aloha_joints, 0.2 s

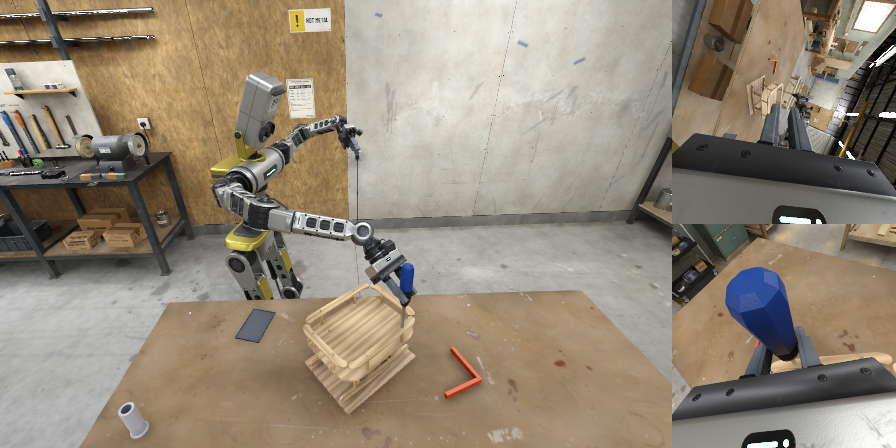R joints 100 39 -115 53 -118 45 -117, 719 -439 330, 70 -38 -61, -48 -88 0, 32. L joints 82 96 -59 120 -49 50 -120, 410 276 490, 59 -69 -42, 27 -32 91, 13. Torso joints 475. Base. Camera 739 -1111 944, -26 82 -51, 96 28 -4
[1.430, 1.682, -1.036, 2.094, -0.853, 0.869, -2.098, 0.12, 1.739, 0.678, -2.004, 0.920, -2.061, 0.781, -2.050, 0.29, 0.475, 0.000, 0.000, 0.000]

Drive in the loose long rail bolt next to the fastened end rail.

[1.429, 1.680, -1.036, 2.093, -0.855, 0.869, -2.096, 0.12, 1.730, 0.672, -2.005, 0.909, -2.061, 0.774, -2.050, 0.20, 0.475, 0.000, 0.000, 0.000]
